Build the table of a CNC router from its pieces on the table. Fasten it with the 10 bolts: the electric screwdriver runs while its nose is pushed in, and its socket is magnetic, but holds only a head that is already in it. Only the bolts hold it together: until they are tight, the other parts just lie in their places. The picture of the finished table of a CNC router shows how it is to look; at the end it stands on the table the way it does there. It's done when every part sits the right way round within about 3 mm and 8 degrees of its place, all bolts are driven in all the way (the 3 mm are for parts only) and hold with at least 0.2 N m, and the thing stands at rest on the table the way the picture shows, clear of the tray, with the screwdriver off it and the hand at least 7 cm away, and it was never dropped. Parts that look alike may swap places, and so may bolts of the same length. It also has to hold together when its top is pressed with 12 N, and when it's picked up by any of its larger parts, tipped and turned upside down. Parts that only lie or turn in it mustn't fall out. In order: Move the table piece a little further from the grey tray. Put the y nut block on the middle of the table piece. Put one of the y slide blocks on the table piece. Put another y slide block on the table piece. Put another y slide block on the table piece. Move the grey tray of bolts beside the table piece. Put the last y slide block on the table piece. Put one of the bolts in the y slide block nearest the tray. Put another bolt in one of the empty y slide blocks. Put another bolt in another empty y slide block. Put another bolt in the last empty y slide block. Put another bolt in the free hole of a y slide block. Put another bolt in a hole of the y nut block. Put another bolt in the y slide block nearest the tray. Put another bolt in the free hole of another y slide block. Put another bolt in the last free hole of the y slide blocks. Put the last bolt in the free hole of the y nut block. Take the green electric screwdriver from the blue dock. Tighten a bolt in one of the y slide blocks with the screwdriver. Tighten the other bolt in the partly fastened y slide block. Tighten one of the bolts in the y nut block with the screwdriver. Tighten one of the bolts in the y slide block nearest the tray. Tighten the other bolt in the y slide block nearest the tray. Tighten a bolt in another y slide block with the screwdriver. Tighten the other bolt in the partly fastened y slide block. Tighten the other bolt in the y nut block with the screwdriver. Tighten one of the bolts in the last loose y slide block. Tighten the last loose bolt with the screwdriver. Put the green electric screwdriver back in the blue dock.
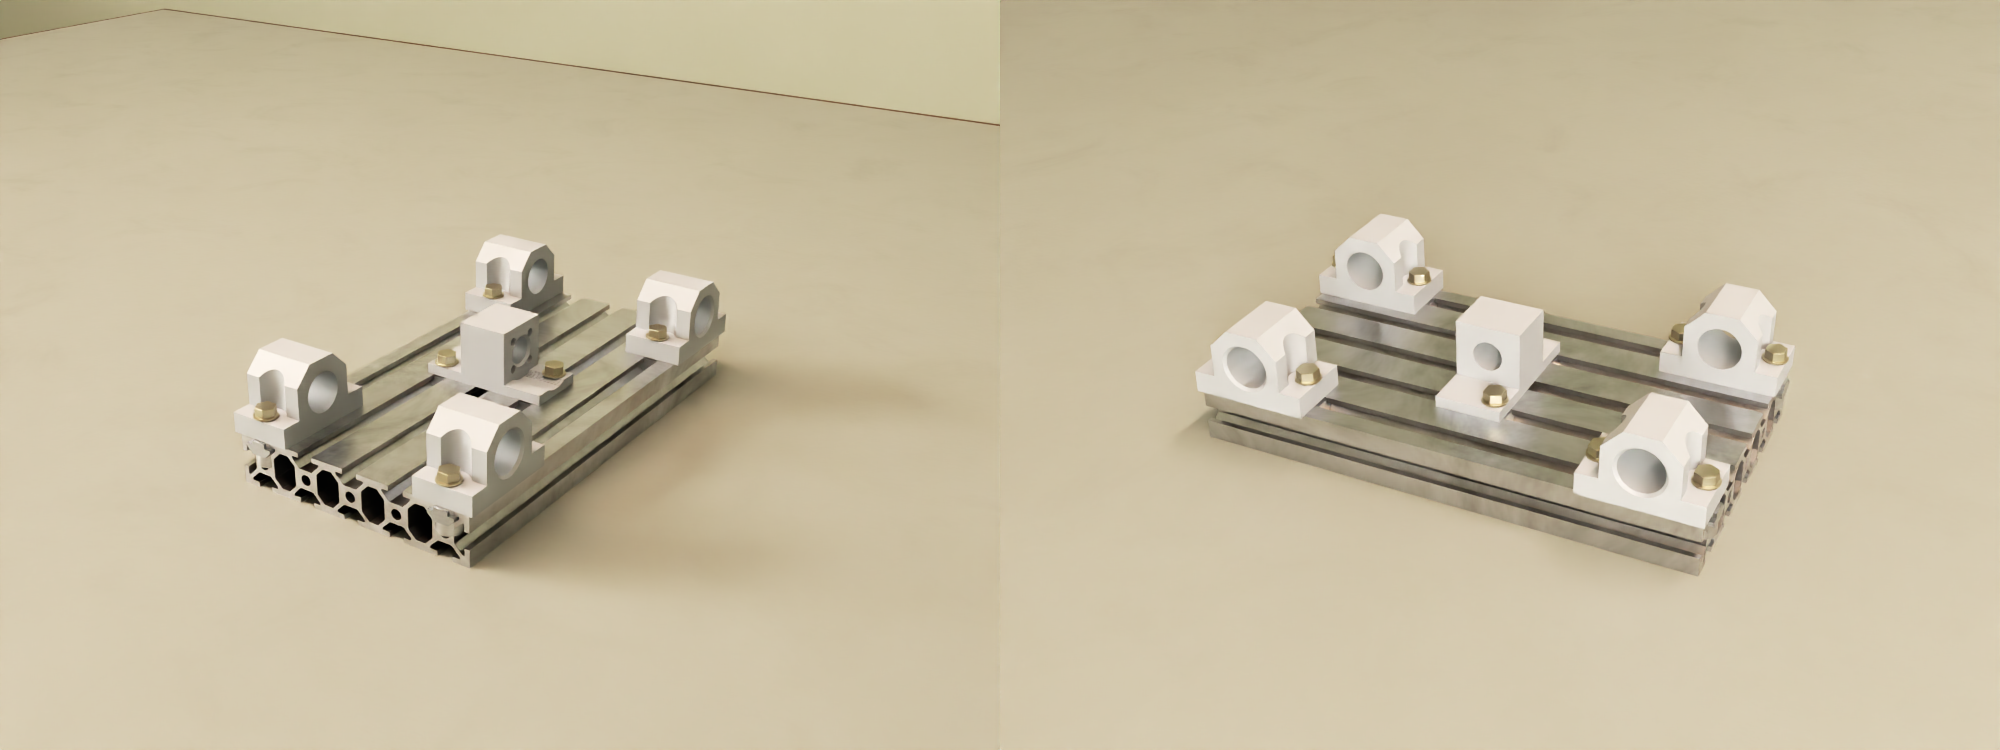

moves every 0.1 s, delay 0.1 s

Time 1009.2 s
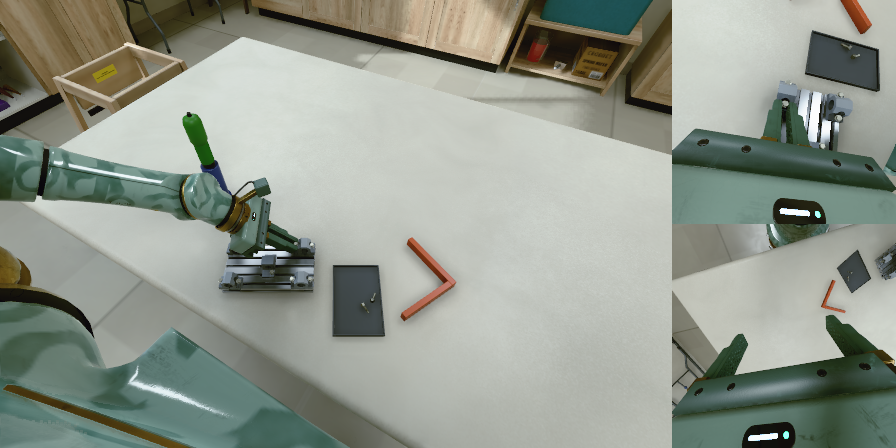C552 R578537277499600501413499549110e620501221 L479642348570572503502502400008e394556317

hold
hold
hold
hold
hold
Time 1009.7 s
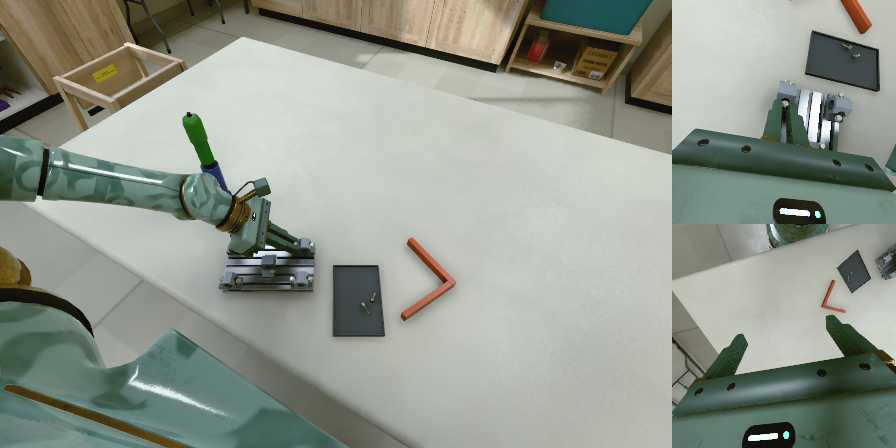C552 R578537277499600501413499549110e620501221 L479642348570572503502502400008e394556317

hold
hold
hold
hold
hold
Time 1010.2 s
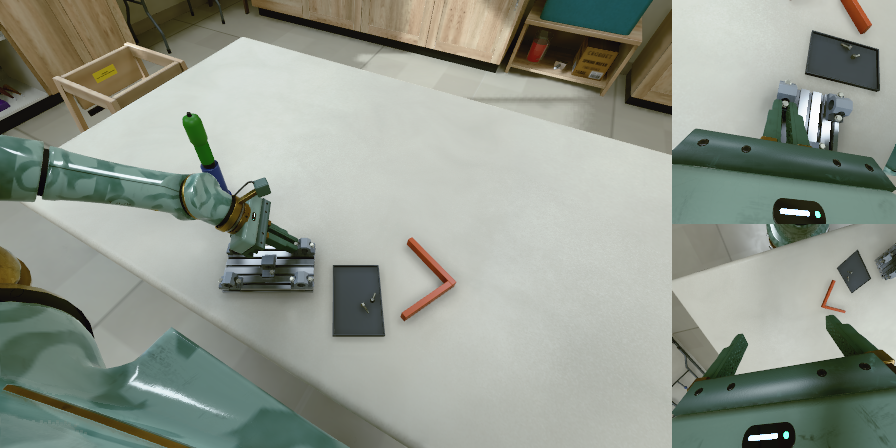C552 R578537277499600501413499549110e620501221 L479642348570572503502502400008e394556317

hold
hold
hold
hold
hold
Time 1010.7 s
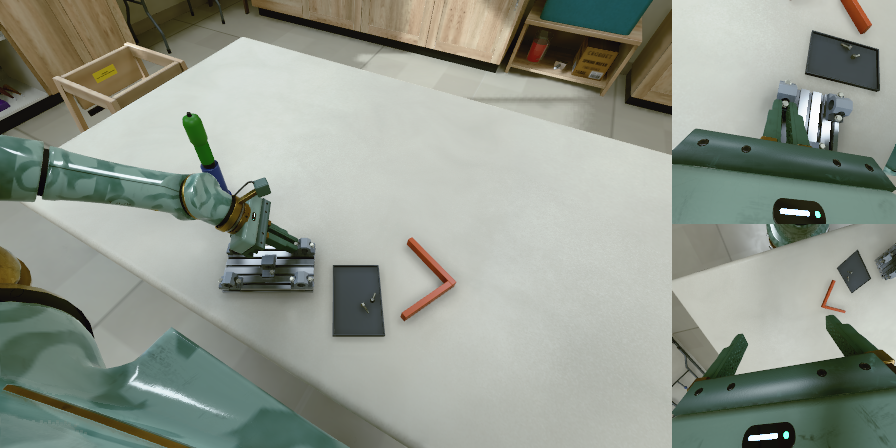C552 R578537277499600501413499549110e620501221 L479642348570572503502502400008e394556317

hold
hold
hold
hold
hold
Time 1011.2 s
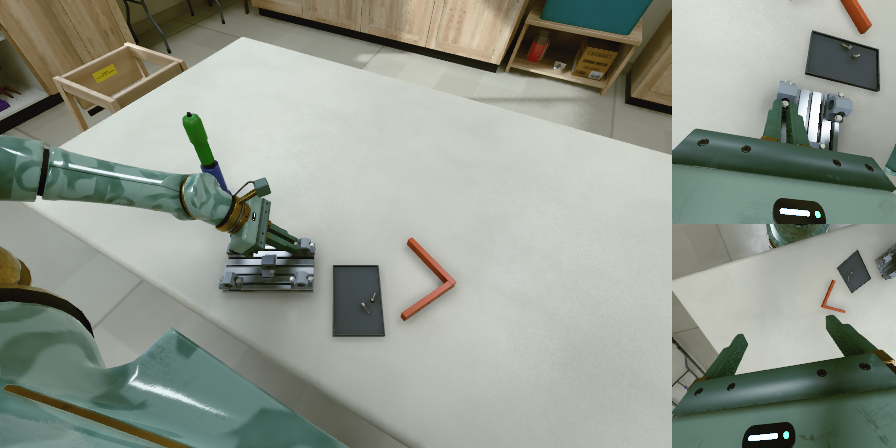C552 R578537277499600501413499549110e620501221 L479642348570572503502502400008e394556317

hold
hold
hold
hold
hold
